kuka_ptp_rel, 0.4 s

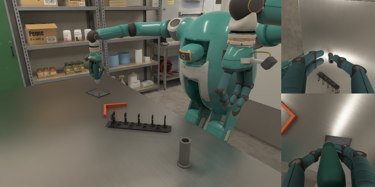R joints 59 81 -50 84 88 -86 78, 474 -480 912, -1 -2 -100, 47 -89 2, 26, tips 0 -22 144, 12 22 146, -12 21 146. L joints 69 93 -47 100 -80 97 26, 425 433 1041, 0 0 -100, 100 0 0, 22, tips 0 20 145, 12 -19 147, -12 -18 146. Torso joints 474. Base. Camera 883 732 1259, -48 -80 -36, -85 52 -2

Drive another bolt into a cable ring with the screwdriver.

R: PTP_REL {A1 -0.53, A2 -0.23, A3 0.88, A4 -0.38, A5 -0.02, A6 -0.90, A7 23.58}
R: GRIP(11.2)
L: GRIP(22.0)
